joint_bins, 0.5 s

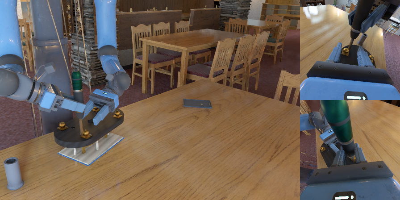R joints 13 12 93 64 -101 103, 521 -112 220, 11 88 -46, 99 -15 -3, 30. L joints -18 -2 93 63 -47 114, 503 -74 157, 45 -83 -32, -86 -50 8, 50. Torso joints 724. Base. Camera 1292 -403 573, -74 55 -38, 58 81 3

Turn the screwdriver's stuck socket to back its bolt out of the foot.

127 131 125 127 127 134 54 128 128 128 128 128 128 135 128 128 128 128
